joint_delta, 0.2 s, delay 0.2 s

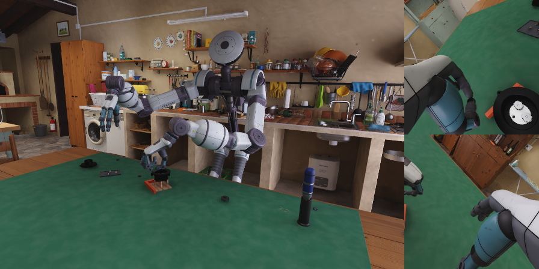R joints 78 47 -35 91 64 -79 1, 828 -334 306, 0 -1 -100, 91 42 0, 116, tips 21 -10 153, 34 126 154, 9 127 154. L joints 71 15 -43 80 44 -71 -4, 839 -42 118, 0 -1 -100, -72 69 -1, 3, tips 25 -41 133, 27 -73 135, 8 -56 78. Torso joints 480. Base. Camera 1669 665 531, -86 -46 -21, -48 88 2

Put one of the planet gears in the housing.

R500500500500500500500501t500499499i500500500m500500500 L454518485596462475564497t501494498i501506497m500501501 B500500500
